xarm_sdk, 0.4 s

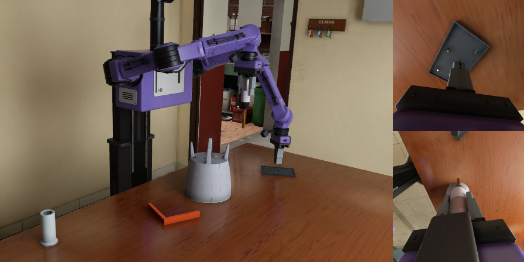R 498 35 377, 0 0 -100, 100 2 0, 35. L 555 260 50, 1 -2 -100, -79 61 -2, 3. Base. Camera 1288 -1297 619, -59 77 -26, 79 62 4
right.set_servo_cartesian([498.3, 35.4, 377.4, -180.0, 0.2, 91.1])
right.set_gripper_position(320)
left.set_servo_cartesian([555.0, 260.1, 50.0, -178.6, -0.7, -127.4])
left.set_gripper_position(23)
base.move(0.0, 0.0, 0.0)

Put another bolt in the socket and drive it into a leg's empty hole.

right.set_servo_cartesian([498.3, 35.9, 378.4, -179.9, 0.2, 91.1])
right.set_gripper_position(231)
left.set_servo_cartesian([543.2, 216.1, 77.8, -174.7, -19.7, -123.4])
left.set_gripper_position(48)
